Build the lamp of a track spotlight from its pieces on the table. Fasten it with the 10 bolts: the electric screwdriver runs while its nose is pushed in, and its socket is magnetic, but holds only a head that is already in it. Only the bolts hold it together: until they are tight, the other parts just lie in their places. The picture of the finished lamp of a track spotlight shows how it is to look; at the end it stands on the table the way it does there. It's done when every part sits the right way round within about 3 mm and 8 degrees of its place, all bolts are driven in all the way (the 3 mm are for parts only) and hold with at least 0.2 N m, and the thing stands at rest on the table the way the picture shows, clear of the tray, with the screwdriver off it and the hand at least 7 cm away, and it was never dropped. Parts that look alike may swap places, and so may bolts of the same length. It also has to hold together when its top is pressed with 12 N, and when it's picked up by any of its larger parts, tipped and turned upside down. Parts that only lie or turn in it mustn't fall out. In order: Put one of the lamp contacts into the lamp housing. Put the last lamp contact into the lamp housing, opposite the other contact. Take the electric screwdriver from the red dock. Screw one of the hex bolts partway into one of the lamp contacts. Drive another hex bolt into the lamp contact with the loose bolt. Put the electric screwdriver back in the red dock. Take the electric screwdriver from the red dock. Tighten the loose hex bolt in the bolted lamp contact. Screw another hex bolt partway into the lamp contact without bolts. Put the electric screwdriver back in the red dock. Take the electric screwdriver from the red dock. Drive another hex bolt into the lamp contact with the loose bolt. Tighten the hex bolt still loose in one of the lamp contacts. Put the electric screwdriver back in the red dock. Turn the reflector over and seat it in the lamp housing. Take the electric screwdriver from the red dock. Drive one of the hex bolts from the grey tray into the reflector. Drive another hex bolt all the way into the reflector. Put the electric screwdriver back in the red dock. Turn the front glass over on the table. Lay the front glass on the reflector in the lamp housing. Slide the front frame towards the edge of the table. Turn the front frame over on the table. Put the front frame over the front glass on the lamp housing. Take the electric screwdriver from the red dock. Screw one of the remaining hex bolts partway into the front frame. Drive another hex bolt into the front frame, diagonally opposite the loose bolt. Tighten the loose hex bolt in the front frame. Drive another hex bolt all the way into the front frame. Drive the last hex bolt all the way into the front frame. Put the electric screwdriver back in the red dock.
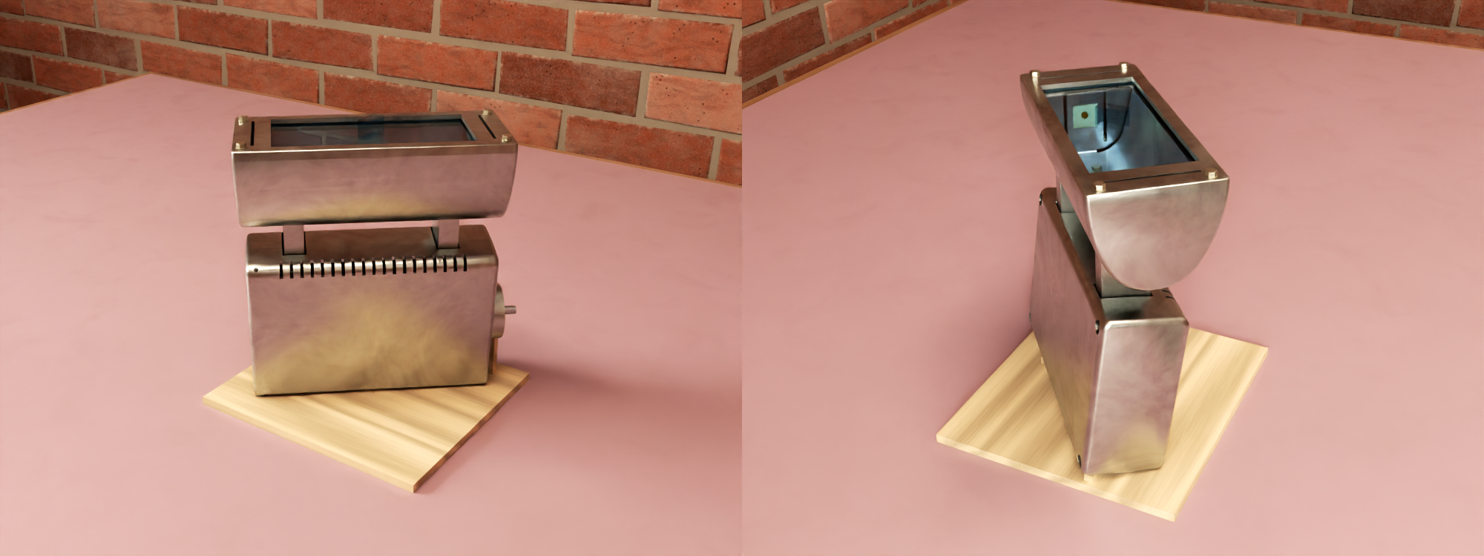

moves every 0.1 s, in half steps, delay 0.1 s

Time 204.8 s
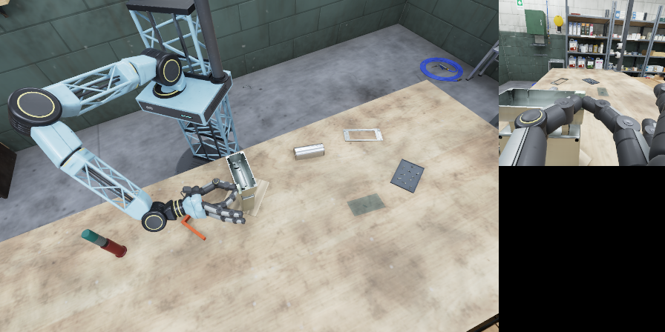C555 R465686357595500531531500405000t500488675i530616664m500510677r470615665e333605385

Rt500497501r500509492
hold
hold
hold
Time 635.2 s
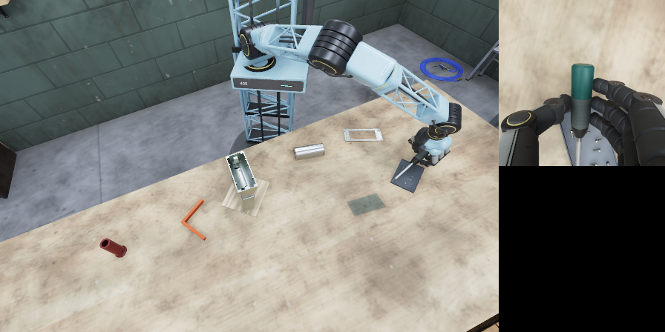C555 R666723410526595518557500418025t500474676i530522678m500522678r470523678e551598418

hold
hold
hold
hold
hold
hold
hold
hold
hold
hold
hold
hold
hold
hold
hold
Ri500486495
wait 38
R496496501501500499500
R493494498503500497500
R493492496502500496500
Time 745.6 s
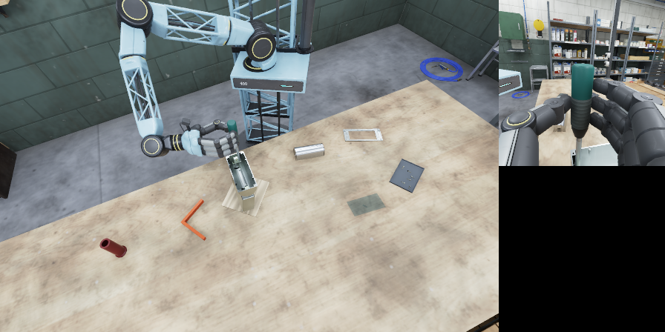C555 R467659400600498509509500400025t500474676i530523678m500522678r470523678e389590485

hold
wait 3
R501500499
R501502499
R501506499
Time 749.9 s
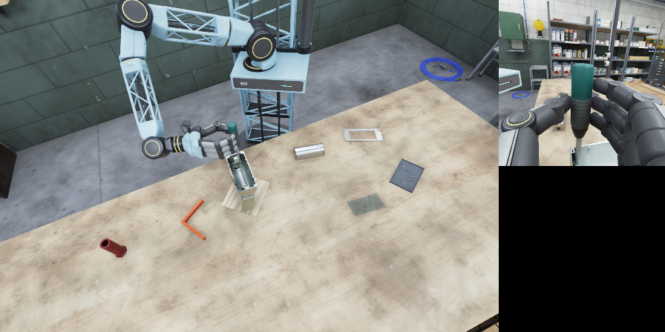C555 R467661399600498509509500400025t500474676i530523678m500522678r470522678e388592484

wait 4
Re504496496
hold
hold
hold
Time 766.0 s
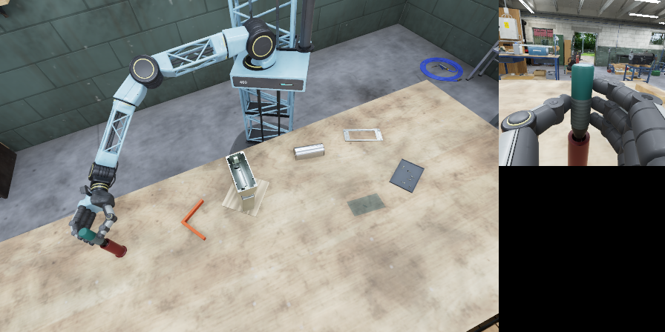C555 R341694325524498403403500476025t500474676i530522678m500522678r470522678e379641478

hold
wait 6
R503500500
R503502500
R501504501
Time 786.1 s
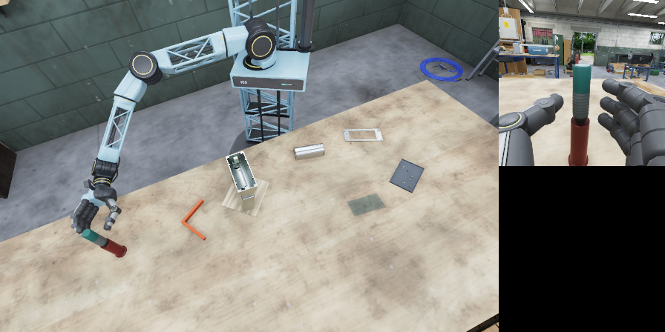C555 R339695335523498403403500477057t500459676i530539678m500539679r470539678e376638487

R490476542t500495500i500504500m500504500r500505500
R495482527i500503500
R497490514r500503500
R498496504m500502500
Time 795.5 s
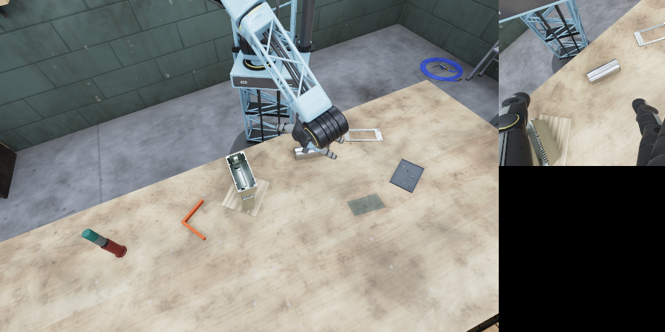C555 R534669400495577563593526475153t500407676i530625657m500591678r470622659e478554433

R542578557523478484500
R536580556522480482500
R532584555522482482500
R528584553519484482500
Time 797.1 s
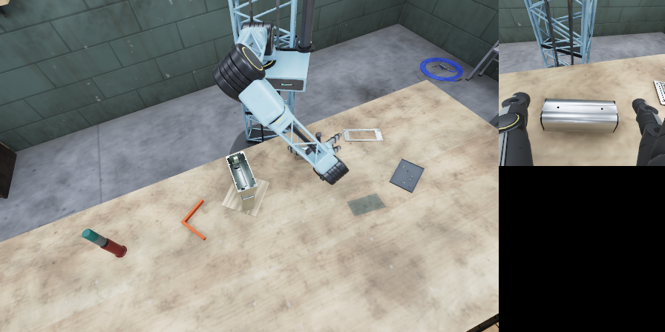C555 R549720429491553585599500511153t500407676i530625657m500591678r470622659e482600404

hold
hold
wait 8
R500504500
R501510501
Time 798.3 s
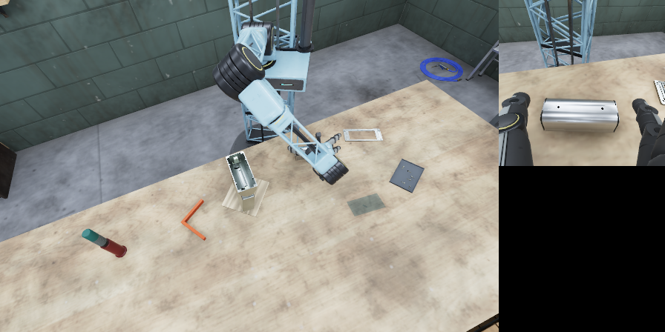C555 R549720429491553584599500511153t500407676i530625657m500591678r470622659e482601404

R500520503
R498526504
R498528504
R500526506
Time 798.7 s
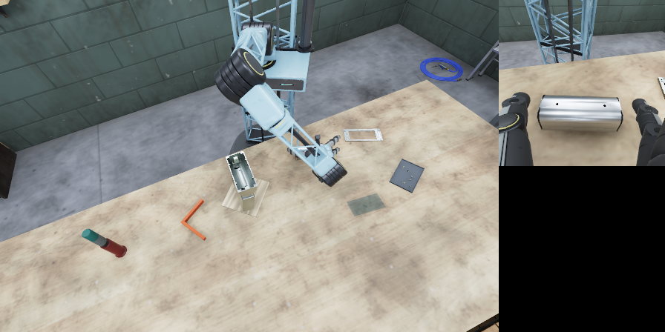C555 R549726430491553584599500511153t500407676i530625657m500591678r470622659e483604403

R498522504
R499516501
R500510500499500499500
R501506501
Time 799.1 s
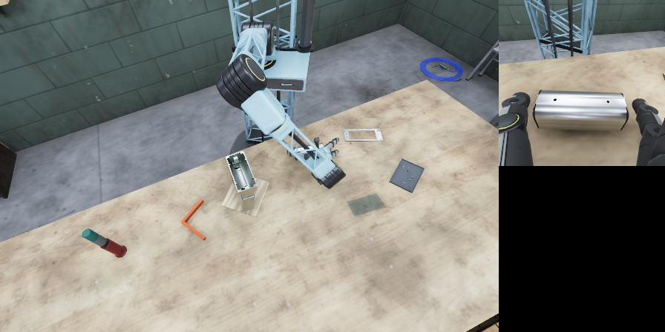C555 R549729430491553584599499511153t500407676i530625657m500591678r470622659e484607402

hold
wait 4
Rt500501500m500498500r500503497
Rt500505500m500495500
Rt500508500m500492500
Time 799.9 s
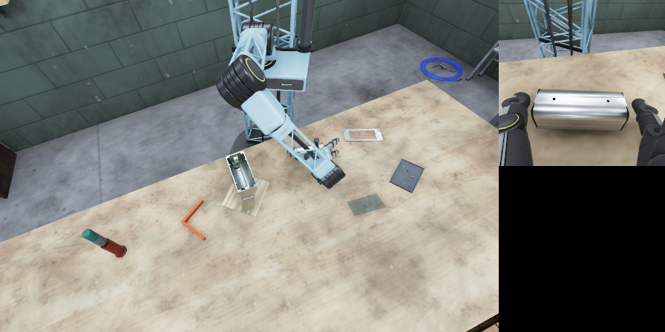C555 R549730430491553584599499511153t500409676i530625657m500588678r470622660e484607402

Rt500510500m500490500r500503497
Rt500511500m500490500
Rt500509500m500489500
Rm500496500
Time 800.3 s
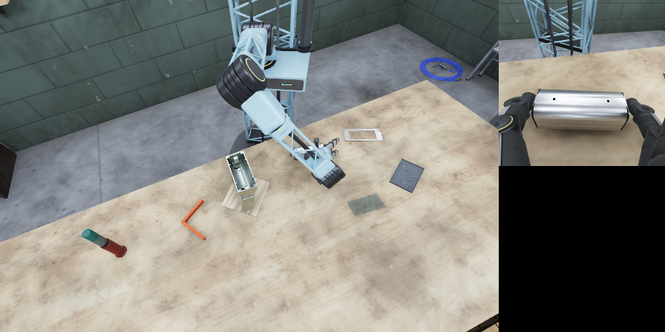C555 R549730430491553584599499511134t500420676i530625657m500577678r470621660e484607402

Rt500497500i500499501m500497501r500503497
Rt500500502i500494505m500492503r500500499
Rt500501502i500493506m500490503r500495504
Rt500507502i500492506m500489502r500493505
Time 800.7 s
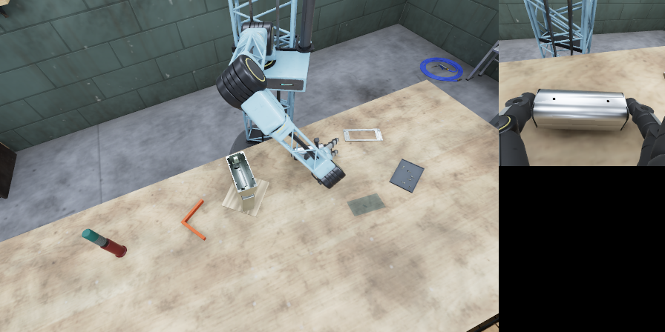C555 R549730430491553584599499511135t500418677i530620660m500575679r470617664e484607402

Ri500492506m500491501r500494504
Ri500492506r500496503
Ri500492505m500491501
Ri500492505r500502499
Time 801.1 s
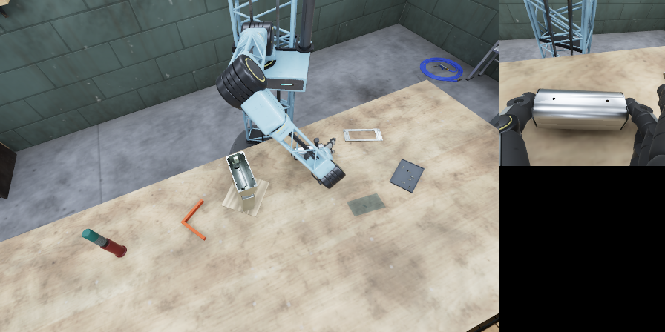C555 R549730430491553584599499511133t500419677i530611667m500575679r470607671e484607402

Ri500492505m500490501r500501499
Rt500505501i500492505
Ri500492505
Ri500492504r500497502
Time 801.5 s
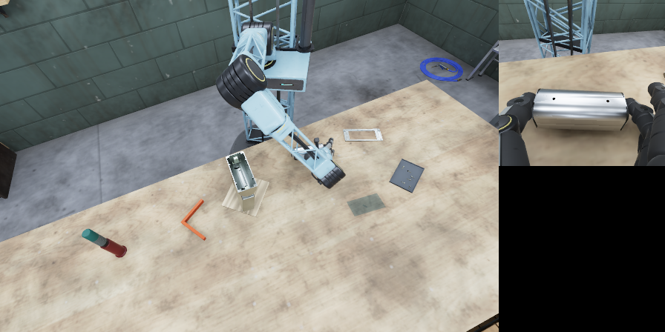C555 R549730430491553584599499511133t500419677i530602673m500575678r470608670e484607402

Rt500506501r500495503
hold
Ri500497501r500498501
Rr500498501
Rr500498501
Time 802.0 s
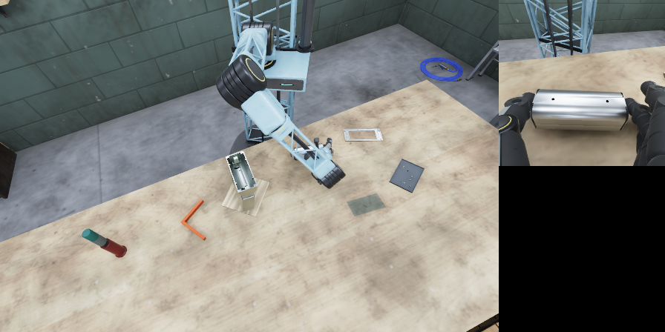C555 R549730430491553584599499511132t500419676i530594676m500575678r470601674e484607402

hold
Rr500498501
Rr500498501
hold
Rr500498501
hold
hold
hold
Rr500499500
hold
Rr500498500
Rr500497501
Rr500496502
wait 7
R500498500
R500492500
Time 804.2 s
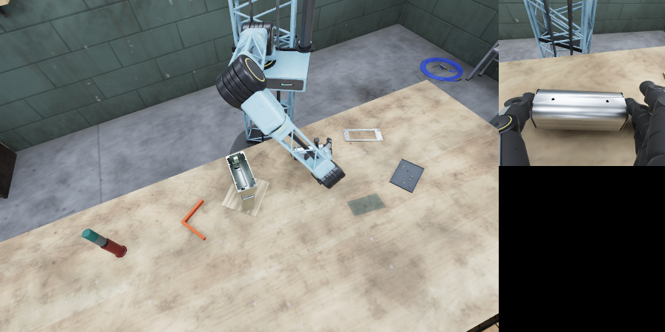C555 R549730430492553584599499511132t500419676i530594676m500575678r470596676e483607402

R500486500
R500478500
R499468499501502501500
R496458496503504503500
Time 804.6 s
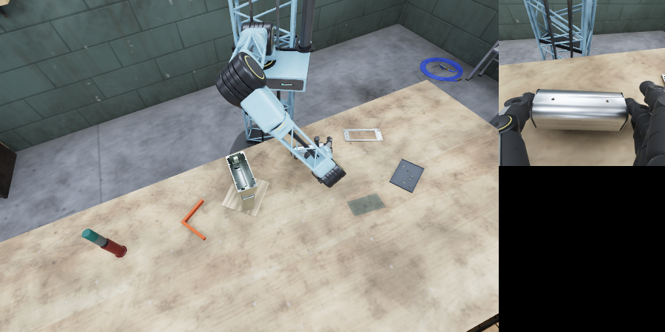C555 R549726430492553584599499511132t500419676i530594676m500575678r470595676e483603403

R493448493505510506500e478472512
R489436491507516507500
R485426487510522510500
R482418484514528515500
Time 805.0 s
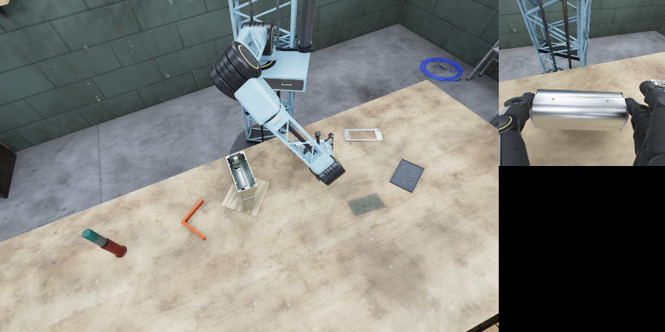C555 R548714429497550587600503502132t500419676i530594676m500575678r470595677e477595407

R478416479518534519500
R474414475519538520500
R473412474520540522500
R473414476523542522500
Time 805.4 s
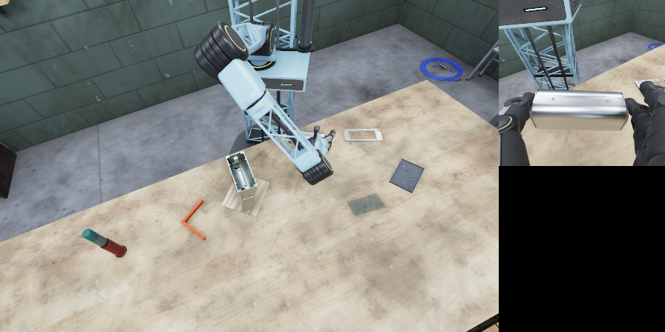C555 R543695424514541590595519477132t500419676i530594676m500575678r470595677e468584414

R470420476526542522500
R467424476529540522500
R468430478530540521500
R468434478530540521500
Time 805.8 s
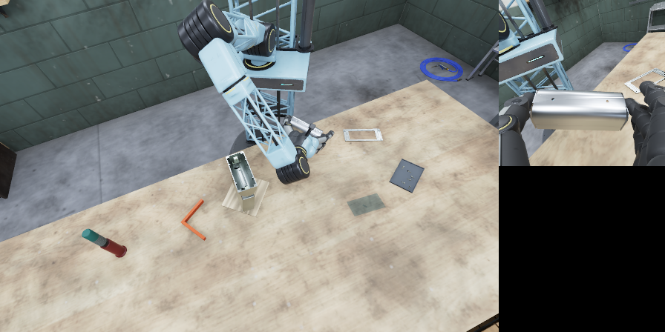C555 R537677419536529589580540455132t500419676i530594676m500575678r470595677e460575422

R467438476532540522500
R467442476533538521500
R467446476533538518500
R464450479535538517500
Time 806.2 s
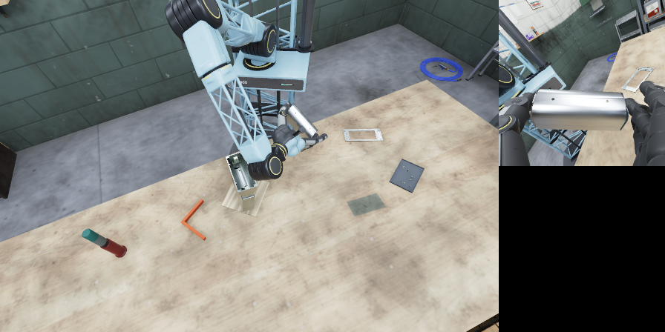C555 R531664414557517580557563446132t500419676i530594676m500575678r470595677e454567430

R464452482538536517500
R465456483539536516500
R467462482538536514500
R465464483539534513500
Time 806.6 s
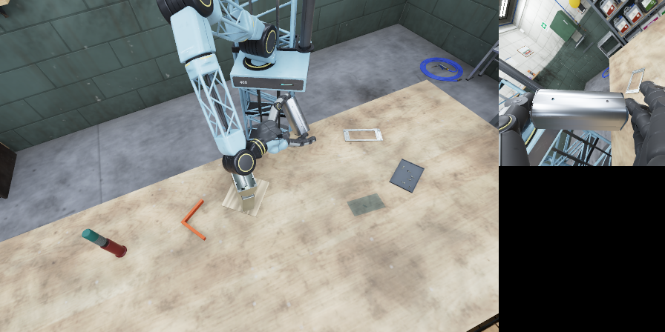C555 R524653409576506565533582454132t500419676i530594676m500575678r470595677e450561438

R465468483541534511500
R465472486539532510500
R465476486541532509500
R465480486542532507500
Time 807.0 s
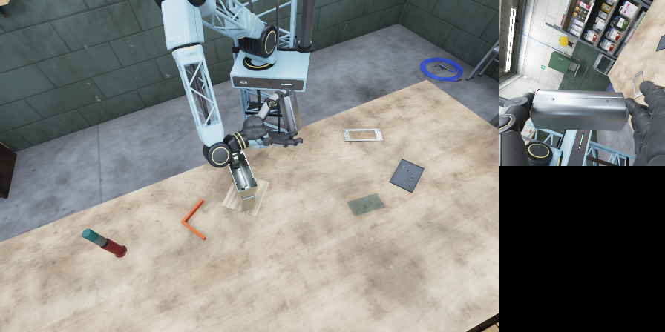C555 R517646405589497545516595474132t500419676i530594676m500575678r470595677e446556445

R464484485541532506500
R462486486542532504500
R464490487542532501500
R464496487542532499500
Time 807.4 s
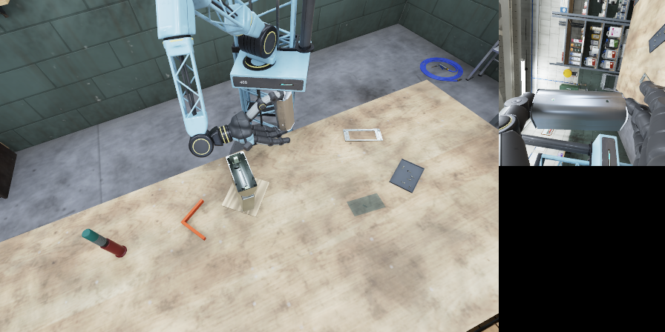C555 R509643401598491520508600503132t500419676i530594676m500575678r470595677e444552451

R464500487542530499500
R462502489543530496500
R464506490543530496500
R464510490543530493500
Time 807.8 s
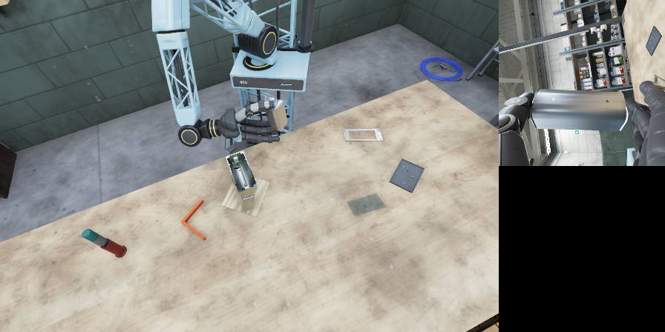C555 R501643398599487493515593533132t500419676i530594676m500575678r470595677e441549456

R464514490543530490500
R465516492541530489500
R463520493540530487500
R463522493539530486500
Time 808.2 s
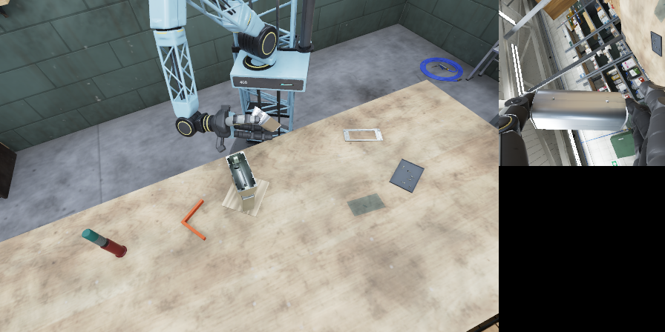C555 R493646395593486467531577556132t500419676i530594676m500575678r470595677e439549460

R462528492540532484500
R463530493540532482500
R465536495539530480500
R462542494536530480500
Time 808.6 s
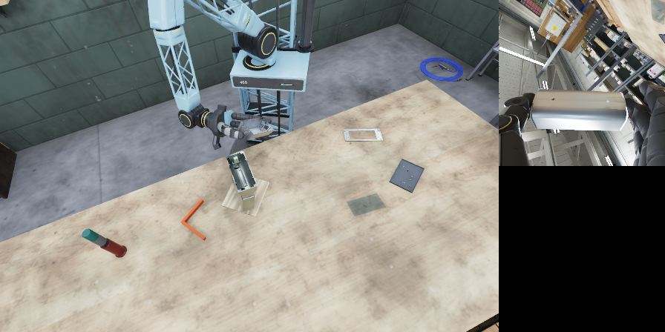C555 R485653393581488443554553566132t500419676i530594676m500575678r470595677e435550462

R462546494535532479500m500492501
R465550495535532476500
R466552493532530476500
R469554493529528478500
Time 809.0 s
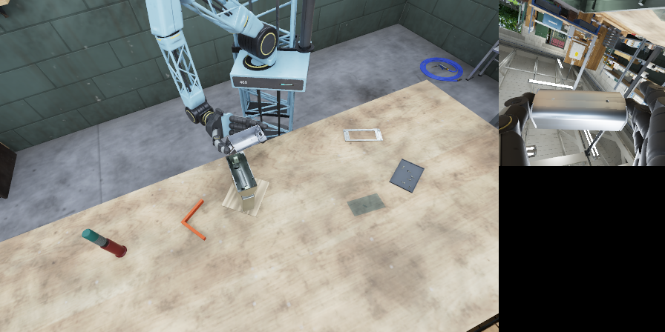C555 R476663391564493423576524561132t500419676i530594676m500575678r470595677e429555460

R475552493523524481500
R482552492519518485500
R488548492515514489500
R493540493510510493500
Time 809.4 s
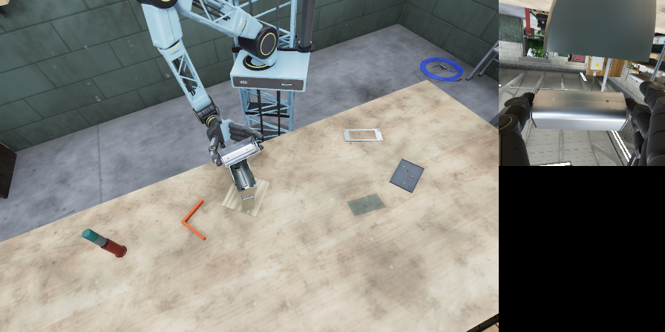C555 R470675389550498414586504550132t500419676i530594676m500575678r470595677e424562457

R497532494506506497500
R500526494
R503518497
R503510497
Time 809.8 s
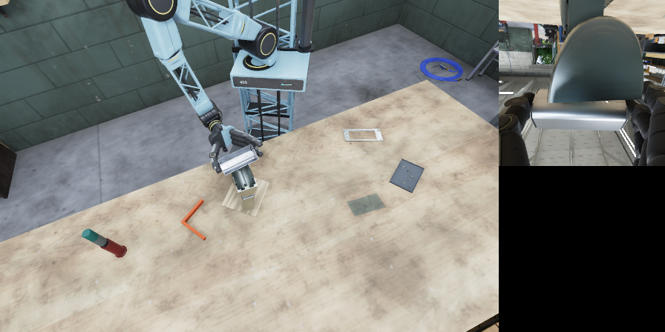C555 R470681388547500412588500547132t500419676i530594676m500575678r470595677e421567454

R501506499
hold
hold
hold
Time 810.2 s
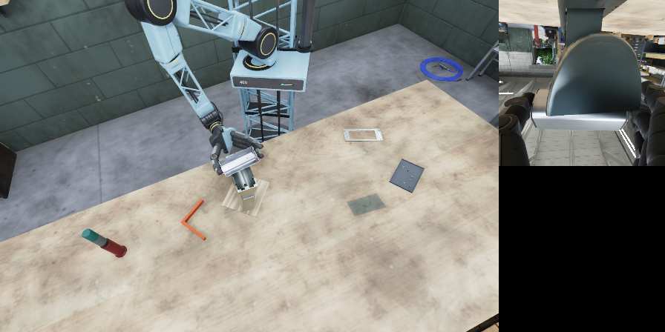C555 R470683388547500412588500547132t500419676i530594676m500575678r470595677e421568453

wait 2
Rm500491502
R499504501
R498510504
R498512504
R498510504
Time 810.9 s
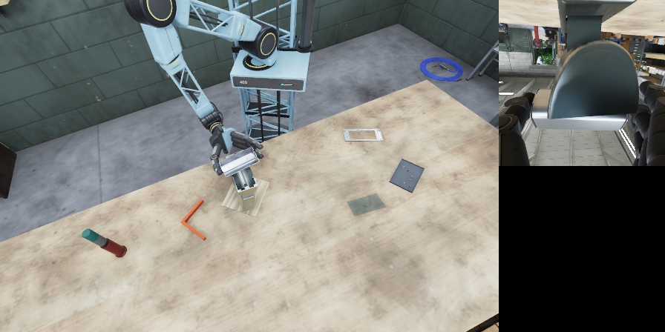C555 R470685388547500412588500547132t500419676i530594676m500575678r470595677e420570453

R500508503
R499510501e497512491
R499510501
R498508504
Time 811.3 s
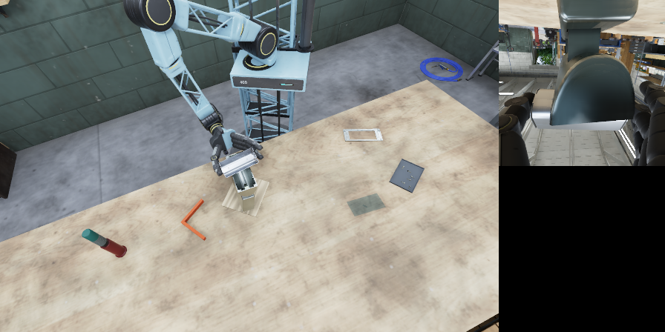C555 R470687389547500412588500547132t500419676i530594676m500575678r470595677e419572451

R497506506
R497506506
R497506506
R497506506
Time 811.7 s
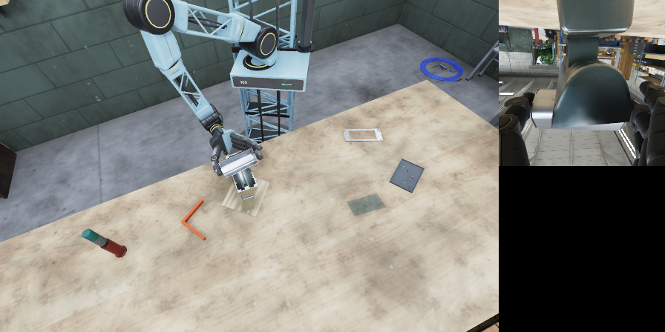C555 R469688390547500412588500547132t500419676i530594676m500575678r470595677e418574451

R497506506
R497506506
R498506504m500492501
R500504503
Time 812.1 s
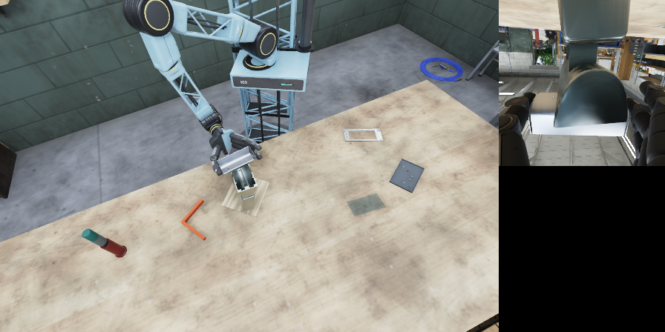C555 R468689391547500412588500547130t500420676i530594676m500573679r470595677e416575451

R500504503
R498506504
R498506504m500494501
R499506501
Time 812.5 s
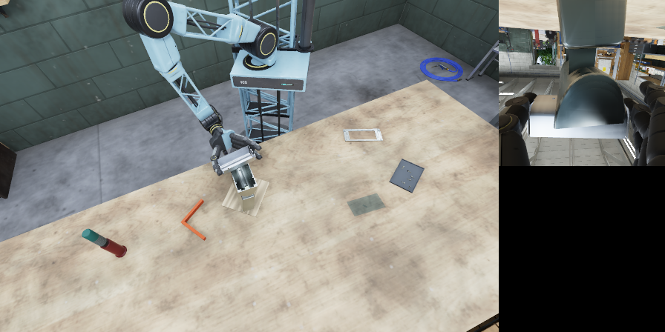C555 R468690392547500412588500547129t500420677i530594676m500573679r470595677e416576451

R500500500
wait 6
Rt500504501m500495501
Rt500501500m500498500
Rt500499500m500501500
hold
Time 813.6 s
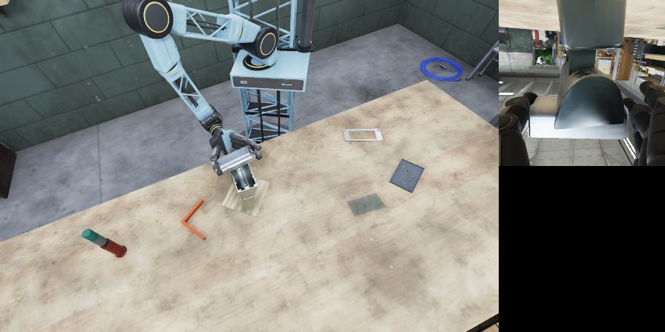C555 R468690392547500412588500547131t500420676i530594676m500574679r470595677e416576451

Rt500499500m500501500
Rt500499500
Rt500497500m500502500
Rt500493501i500509496m500508500r500509496
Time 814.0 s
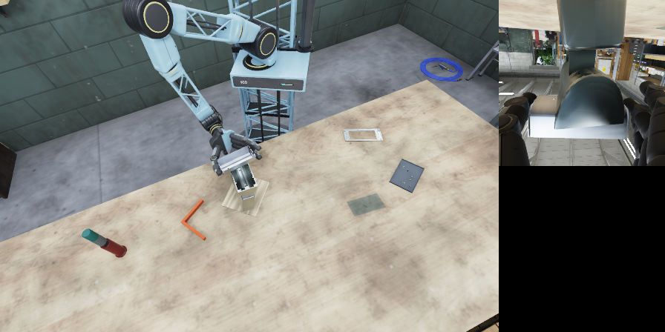C555 R468690392547500412588500547133t500418676i530594676m500575679r470595677e416576451

Rt500492501i500517491m500514500r500517491
Rt500493500i500517491m500513500r500517490
Rt500496499i500516489r500514491
Ri500515489m500502500r500511492
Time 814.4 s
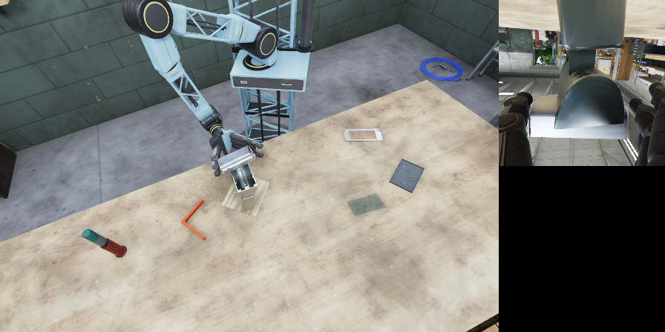C555 R468690392547500412588500547153t500409677i530610668m500590678r470611668e416576451

Ri500512491r500511491
Rt500499500
Rt500499500i500502498
Ri500502498r500505496
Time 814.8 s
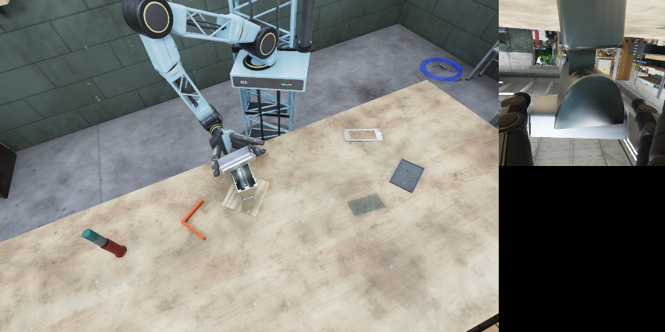C555 R468690392547500412588500547153t500407676i530623659m500590678r470620661e416576451

hold
Rr500505496
Rr500502498
Ri500503497
